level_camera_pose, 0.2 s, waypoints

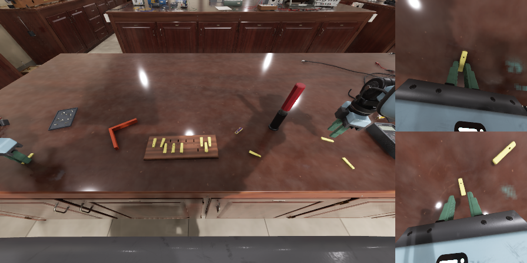R 592 450 378, 0 100 0, -38 0 -92, 30. L -704 491 261, 0 100 0, 100 0 -4, 15. Base. Head 0 50. Camera 503, 0 77 64, 100 0 0
R648613344500600500462500408030 L324623315500600500600500496015 B500500500 E500500

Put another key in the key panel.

L324623315500600500600500496009
